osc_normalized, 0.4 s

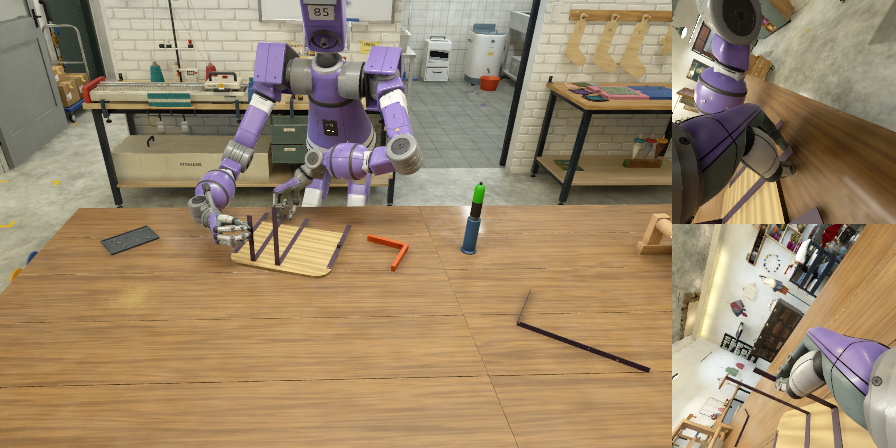R 607 -86 879, -2 100 7, 100 3 -8, 0, tips 15 40 123, 21 49 125, 5 54 125, -12 54 122. L 335 -78 779, 35 0 -94, 0 100 0, 10, tips 15 -28 124, 15 -65 126, 7 -43 74, -10 -41 66. Base. Camera 1623 426 1547, -84 -21 -50, -25 97 2

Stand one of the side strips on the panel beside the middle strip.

[0.000, 0.000, 0.000, 0.000, 0.000, 0.000, 0.40, -0.001, -0.096, 0.006, -0.002, 0.082, 0.000, 0.000, 0.081, 0.000, 0.000, 0.071, 0.000, 0.000, 0.000, 0.000, 0.000, 0.000, 0.000, 0.79, 0.000, 0.000, 0.000, 0.000, 0.000, 0.000, 0.000, 0.000, 0.000, 0.000, 0.000, 0.000, 0.000, 0.000, 0.000]
